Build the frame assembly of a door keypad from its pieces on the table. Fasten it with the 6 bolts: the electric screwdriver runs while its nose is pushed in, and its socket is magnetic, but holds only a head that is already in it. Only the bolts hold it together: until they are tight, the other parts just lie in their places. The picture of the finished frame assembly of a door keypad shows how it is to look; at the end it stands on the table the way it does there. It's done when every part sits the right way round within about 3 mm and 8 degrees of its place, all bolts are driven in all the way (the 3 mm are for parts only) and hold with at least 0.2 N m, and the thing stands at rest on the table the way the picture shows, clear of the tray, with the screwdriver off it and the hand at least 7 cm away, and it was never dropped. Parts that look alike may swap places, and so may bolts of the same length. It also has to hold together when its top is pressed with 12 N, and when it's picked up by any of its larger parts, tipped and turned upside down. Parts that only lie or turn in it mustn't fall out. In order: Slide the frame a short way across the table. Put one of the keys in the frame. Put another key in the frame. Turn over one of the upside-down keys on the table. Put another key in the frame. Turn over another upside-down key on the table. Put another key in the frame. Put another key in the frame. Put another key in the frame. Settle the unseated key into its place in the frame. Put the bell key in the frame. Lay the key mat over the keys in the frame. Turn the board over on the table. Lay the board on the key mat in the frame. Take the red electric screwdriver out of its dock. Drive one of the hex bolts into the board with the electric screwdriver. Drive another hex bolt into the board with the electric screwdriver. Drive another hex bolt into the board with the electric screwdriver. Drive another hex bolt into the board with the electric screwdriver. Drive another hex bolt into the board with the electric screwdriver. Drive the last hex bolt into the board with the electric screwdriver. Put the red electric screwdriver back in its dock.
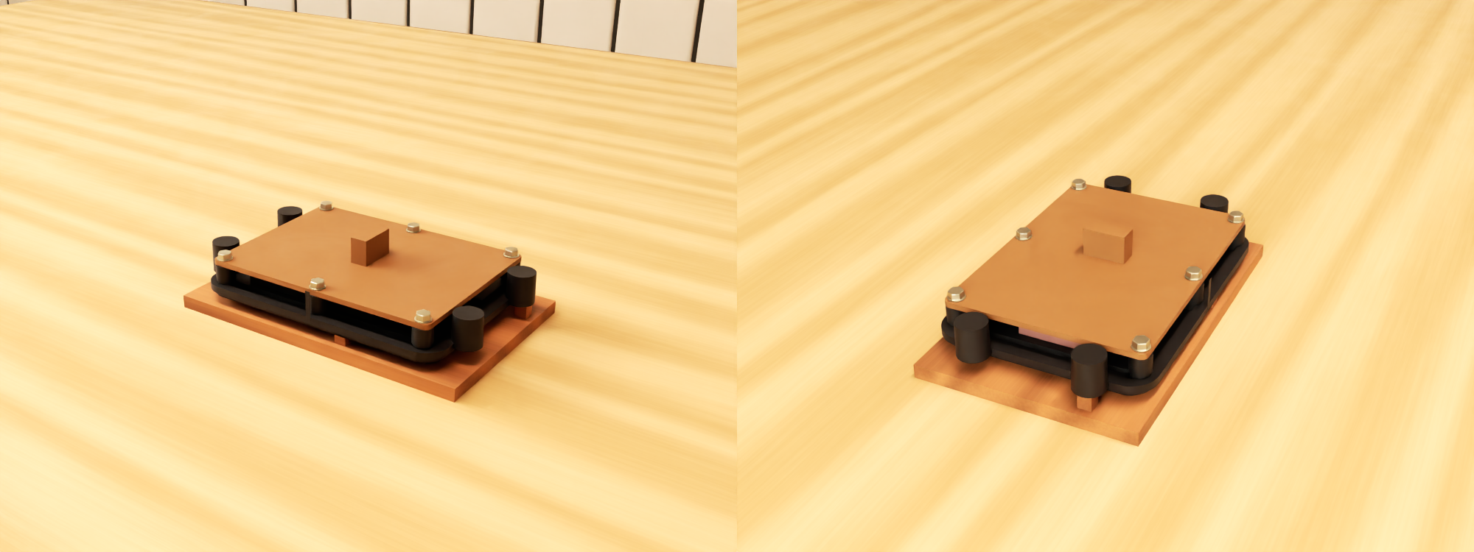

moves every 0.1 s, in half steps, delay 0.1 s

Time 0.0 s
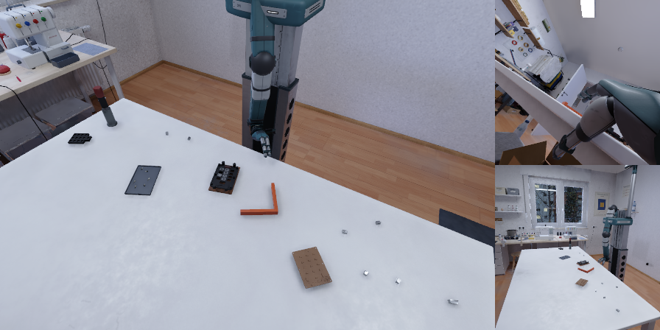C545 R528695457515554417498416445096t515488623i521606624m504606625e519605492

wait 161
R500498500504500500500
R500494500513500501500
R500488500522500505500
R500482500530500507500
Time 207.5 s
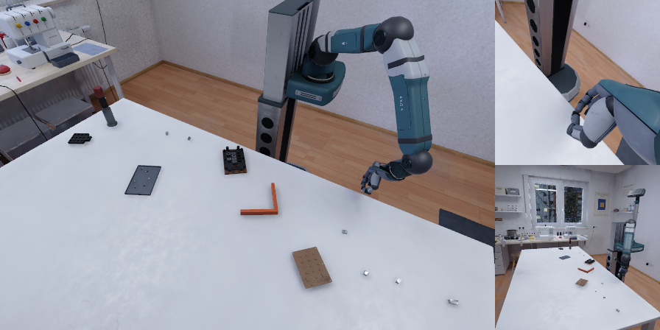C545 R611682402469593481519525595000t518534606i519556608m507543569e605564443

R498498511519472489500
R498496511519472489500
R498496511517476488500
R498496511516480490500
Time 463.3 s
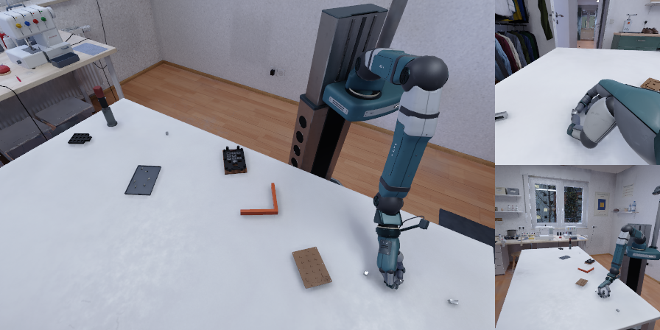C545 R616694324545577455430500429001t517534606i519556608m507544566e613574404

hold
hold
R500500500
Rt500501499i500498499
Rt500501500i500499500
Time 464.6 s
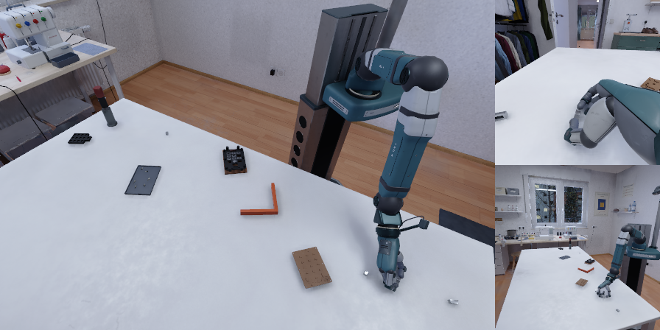C545 R616694324545577455430500429013t517527606i517566608m507544572e613574404

hold
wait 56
R501490498
R504476498502498501500
R506478499503494507500
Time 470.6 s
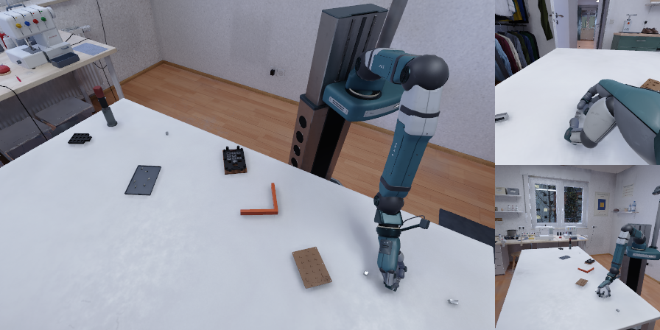C545 R616692323545577455430500429012t517528607i517566608m507543574e613574404

R506488502507488512500
R508498503513482518500
R510498504512478522500
R509496504514476523500
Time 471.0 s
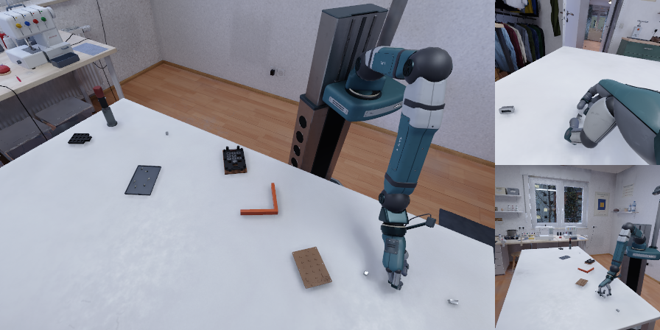C545 R617690324540585465438497422012t517528607i517566608m507543574e614570406

R508496503515476521500
R508498503515476521500
R508498503513474520500
R508498503511476519500
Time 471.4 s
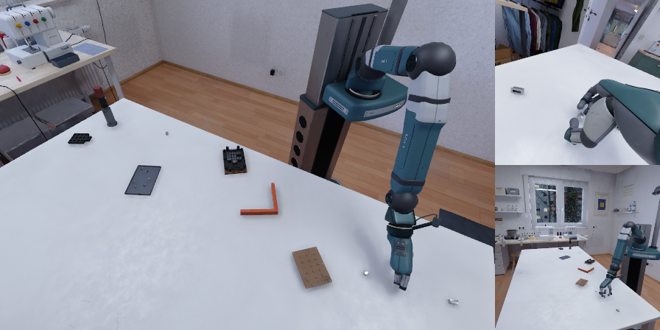C545 R619690326530593481453497412012t517528607i517566608m507543574e615567407

R508498503511478516500
R508502503510482514500
R506506502508488510500
R502510501504494505500
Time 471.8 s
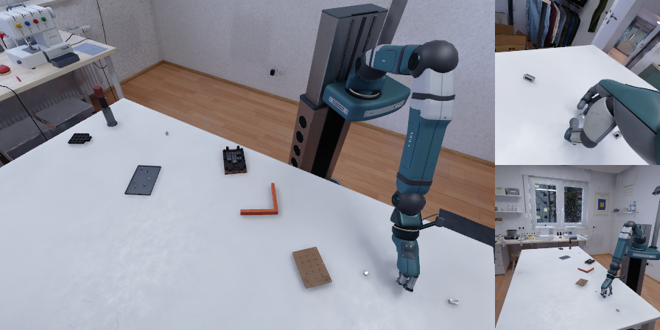C545 R620690327521598492468499405012t517528607i517566608m507543574e616566407

R498510503
R497506505
R494500506
R492498505500502500500
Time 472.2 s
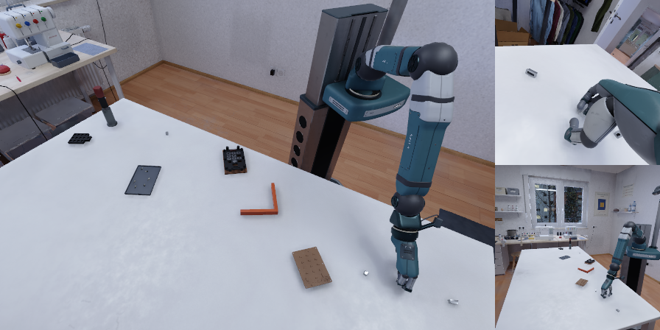C545 R619692327520598494469500405012t517528607i517566608m507543574e616567407

R492498505
R494498506
R494496506
R493496507500502500500
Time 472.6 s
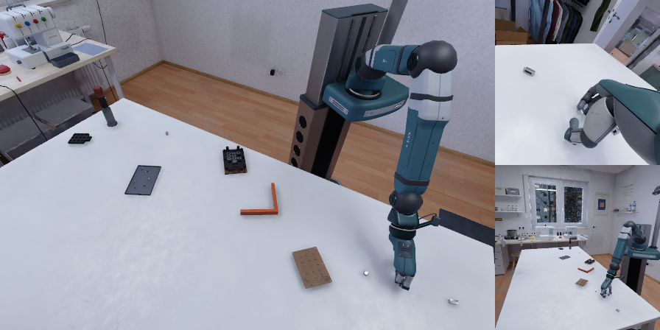C545 R618692328519598493468500405012t517528607i517566608m507543574e616566407

R493496507
R495492504
R495484504t500501500i500499500
R487474509500504500500t500502499i500498499
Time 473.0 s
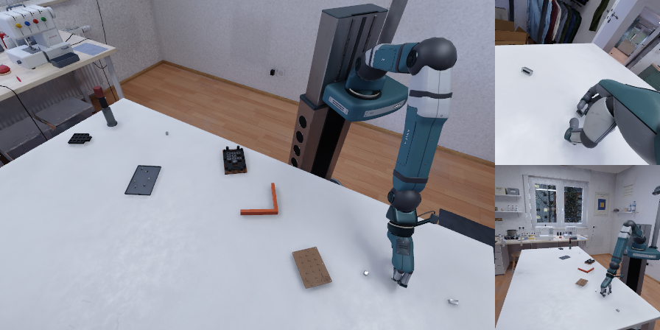C545 R617690330519598493468500405012t517528607i517566608m507543574e615565408

R474466514500506500500t501504498i501496498m500500497
R449472517500510500500t501505498i501495498
R420488520500514500500t500500501i500501501m500500501
R406496521500518500500
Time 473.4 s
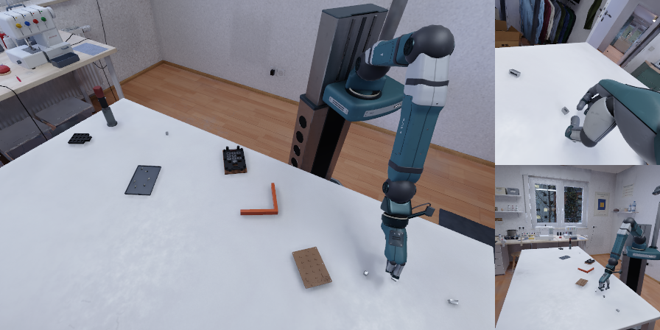C545 R608684333519598492462500408006t518532605i518562606m507543571e612559411

R405498522500518500500
R406498525502518501500
R405498530502518501500t500499500
R405498534500518500500
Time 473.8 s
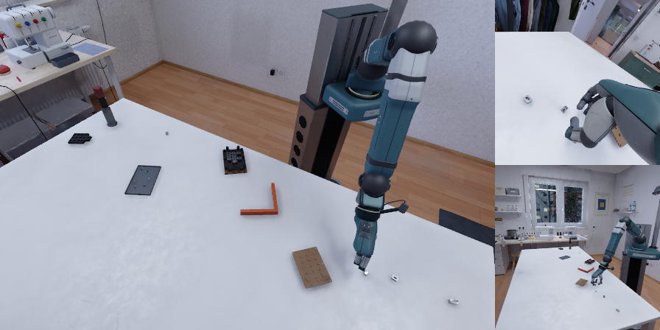C545 R588684338518598490450500414009t517530607i518565608m507543574e603558414

R404498538500518500500
R405500541500518500500
R405502544500518500500
R410500547500518500500
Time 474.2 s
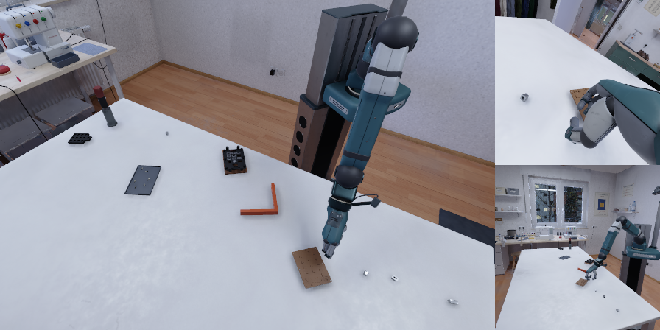C545 R568684346516598487438500422010t517529606i518565608m507543574e593557418

R413496551500518500500
R413498554500518500500
R414500557502518501500
R418502561502518501500
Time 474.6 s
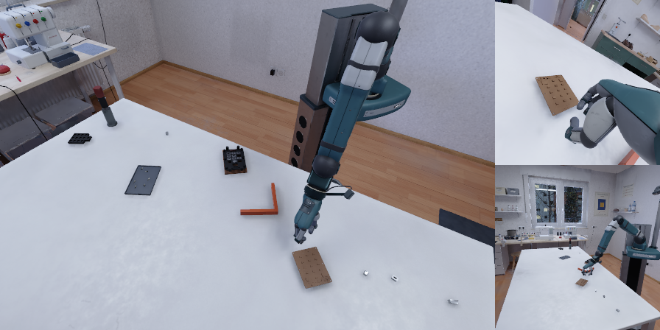C545 R549683357514598485427500431010t517529606i518565608m507543574e584556423

R421504564500520500500
R422502566500520500500
R425502569502518501500
R429502571502518501500
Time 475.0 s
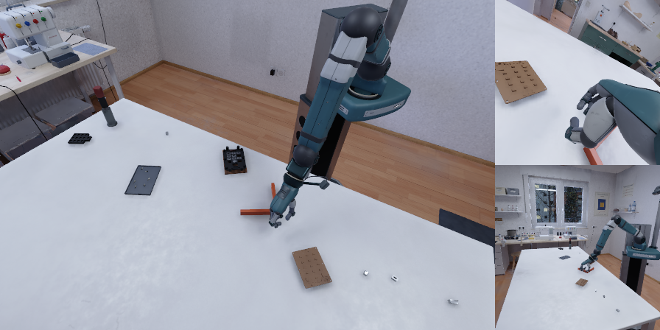C545 R533684370512598484418500443010t517529606i518565608m507543574e575555429

R432500573500520500500
R433500576499520502500
R433500578499520502500
R439500577502518501500
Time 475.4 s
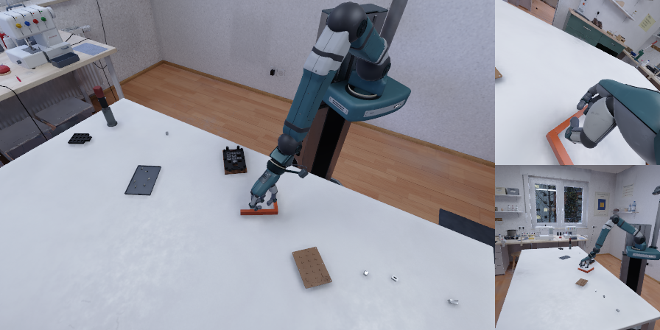C545 R518684386509598482410500455010t517529606i518565608m507543574e568554437

R447498575503516499500
R458498566502514501500
R468500551500512500500
R481502530
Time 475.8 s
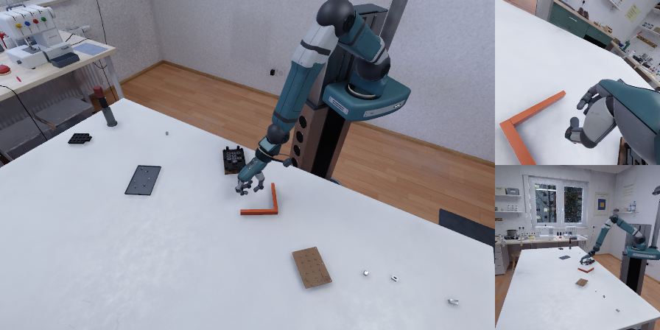C545 R508684400507598481406500466010t517529606i518565608m507543574e563554444

R491500513
hold
hold
R500500500500500500500
R500500500
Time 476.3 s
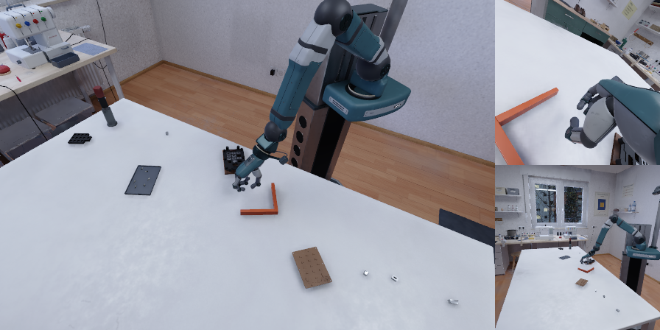C545 R506684403506598481405500468010t517529606i518565608m507543574e561554446

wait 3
R501500498 B500500503
R506500494500498500500 B500500511
R516500482500494500500 B500500523
R529500471500492500500 B500500536
R535500466500490500500 B500500547
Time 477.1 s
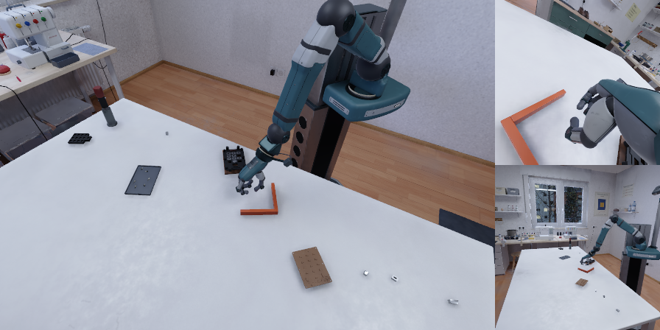C545 R511684397507598482407500463010t517529606i518565608m507543574e564554443

R536500467500490500500 B500500556
R535500472500492500500 B500500564
R534500476500492500500 B500500570
R531498482499492501500 B500500574
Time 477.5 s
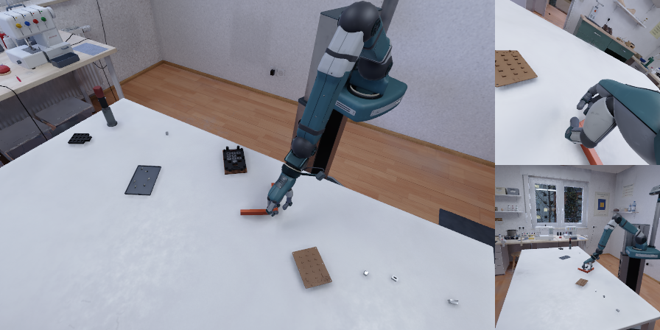C545 R537684376511598484418500443010t517529606i518565608m507543574e577553433

R525498488 B500500576
R515500493500498500500 B500500576
B500500574
R500500500 B500500570
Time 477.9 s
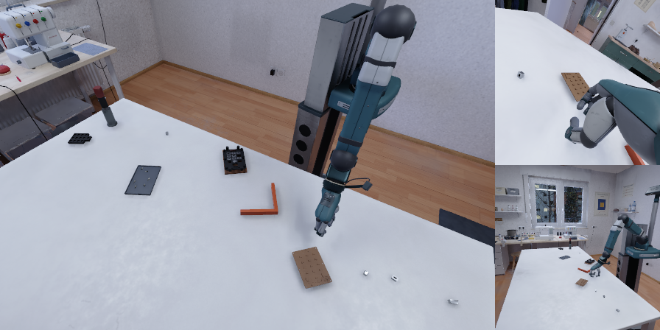C545 R573684360515598487436500423010t517529606i518565608m507543574e596553425

R492500502500502500500 B500500564
R481500503500504500500 B500500556
R471500504500506500500 B500500547
R464500506500508500500 B500500536
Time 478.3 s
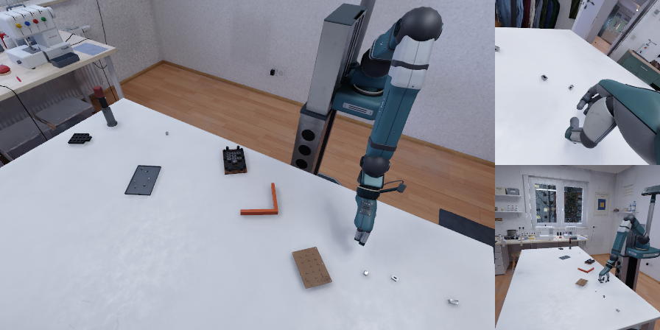C545 R599684355517598491452500412010t517529606i518565608m507543574e609553423

R457500505500510500500 B500500524
R453500503500510500500 B500500512
R449500505500510500500 B504500503
R452500506500510500500 B513500497
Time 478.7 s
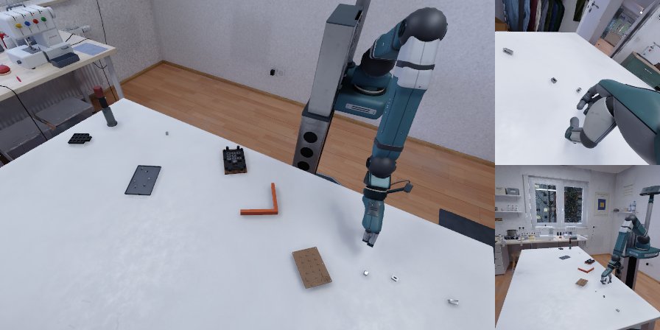C545 R601684355517598491453500412010t517529606i518565608m507543574e611554424

R466500504 B525500494
R478500503501504502500 B536500491
R482500503500504500500 B546499489
R486500502 B554499487
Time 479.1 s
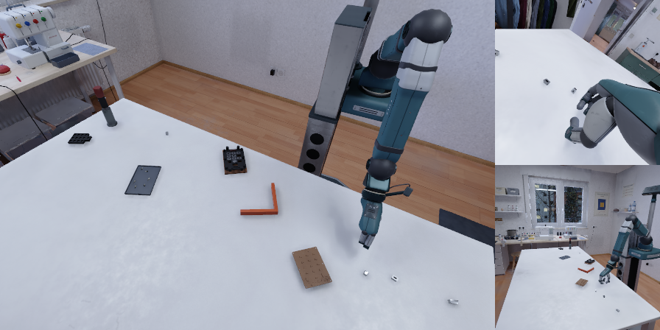C545 R600684352517598490447500415010t517529606i518565608m507543574e615554420

R491500503500502500500 B560499488
B563499488
B564499487
B562499487
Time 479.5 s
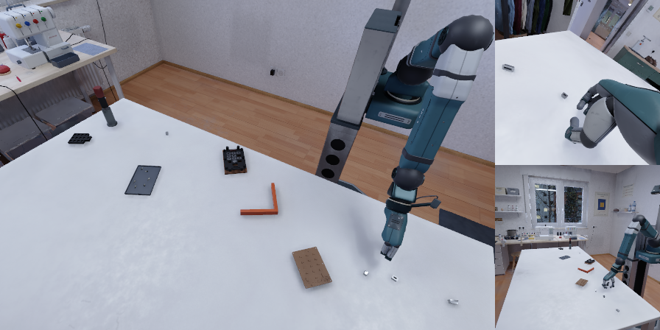C545 R615684342516598489442500418010t517529606i518565608m507543574e634554410

B557499488
R500500500 B550500490
R502500499500498500500 B541500492
R506500498 B530500493
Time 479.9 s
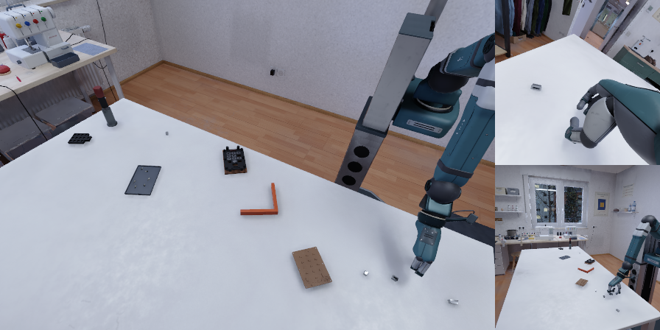C545 R632684331516598488439500421010t517529606i518565608m507543574e653554398

R506498498 B518500496
R506498500500498500500
R508500499
R506500500
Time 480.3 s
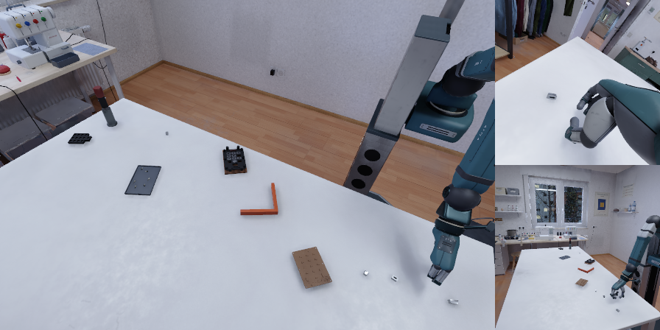C545 R640684326515598488440500420010t517529606i518565608m507543574e661554393

R506500498
R504500498500500500500
hold
hold
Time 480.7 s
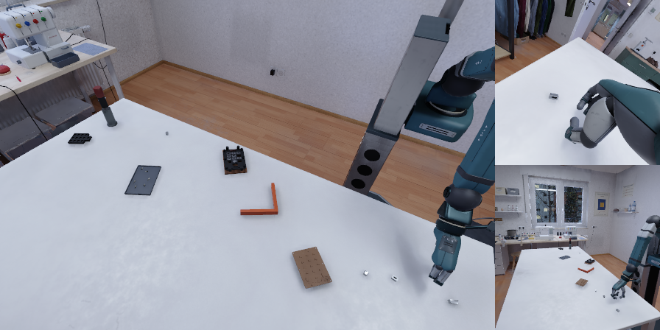C545 R640684326516598488440500420010t517529606i518565608m507543574e661554393

R502500499
hold
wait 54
R488500496500502500500
R466500491500506500500
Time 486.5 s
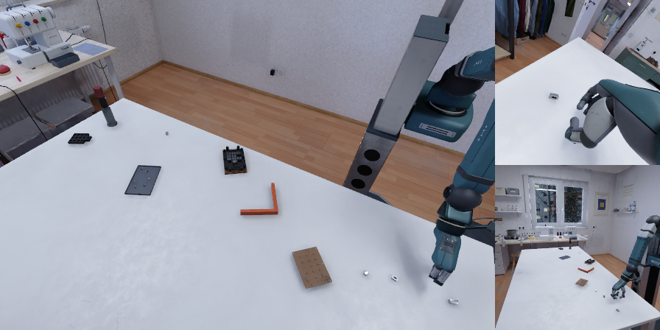C545 R641684326516598488440500420010t517529606i518565608m507543574e661554393

R444500486500510500500
R427500487500512500500
R419500488500512500500
R415498488500514500500
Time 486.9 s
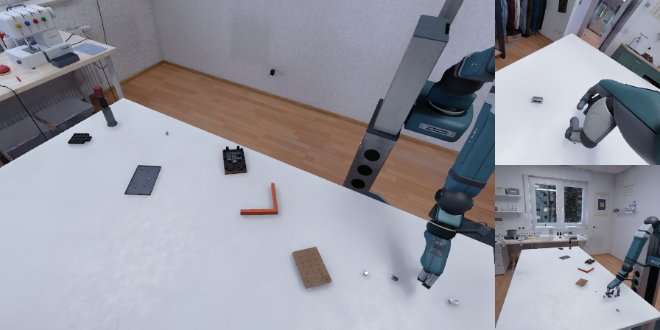C545 R630684324515598487435500424010t517529606i518565608m507543574e656556394

R413498493498514501500
R412496498498512501500
R420504501500512500500
R432518498500510500500
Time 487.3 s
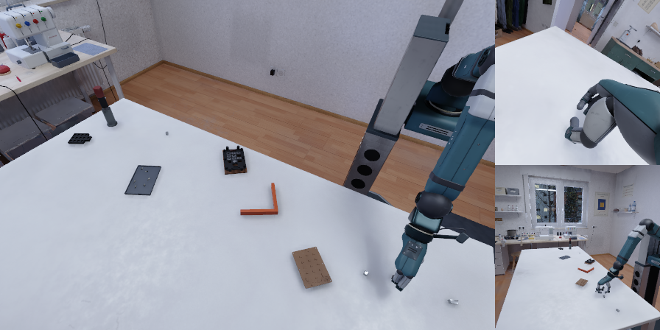C545 R611684322514598486428500431010t517529606i518565608m507543574e649561395

R449528497498506501500
R467532499499504503500
R483524501
hold
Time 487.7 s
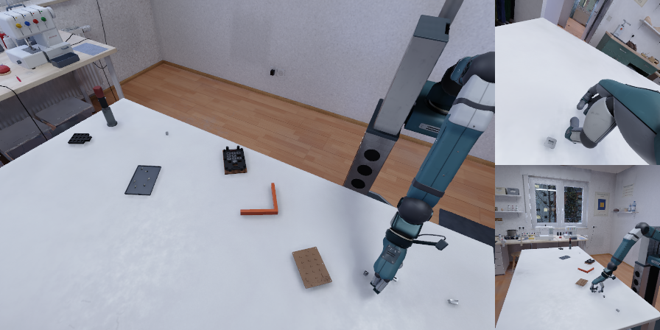C545 R600689321513598485424500435010t517529606i518565608m507543574e643568394

hold
R498500501
R498500501
hold
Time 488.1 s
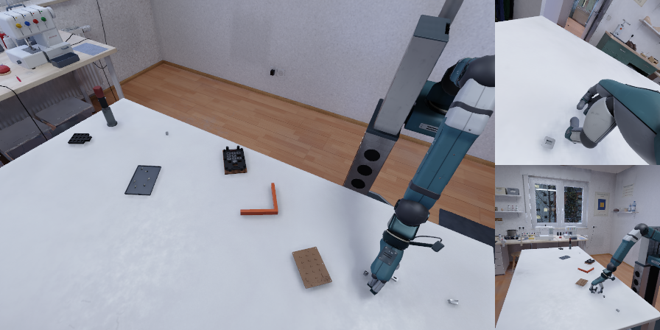C545 R599690321512598485424500435010t517529606i518565608m507543574e643569394

hold
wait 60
R503500501
R516500508
R535498516500498500500
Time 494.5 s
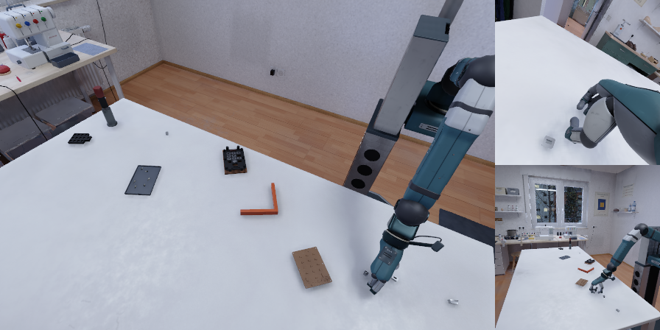C545 R600690321513598485424500435010t517529606i518565608m507543574e643569394

R551498522500496500500
R558498525500494500500
R551498524500494500500
R540498518
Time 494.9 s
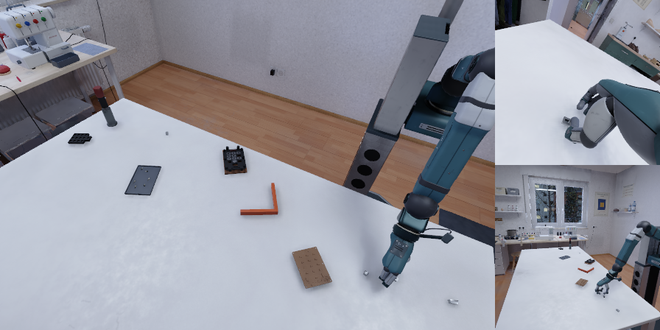C545 R610690326513598485426499433010t517529606i518565608m507543574e646564394

R526500511502498499500
hold
hold
hold
R500500500500500500500
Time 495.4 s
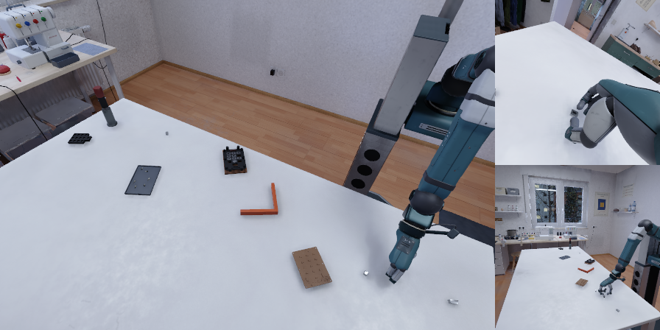C545 R615690328514598485427500431010t517529606i518565608m507543574e648562394

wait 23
R499504498
R492510492
R489514489
R492516492
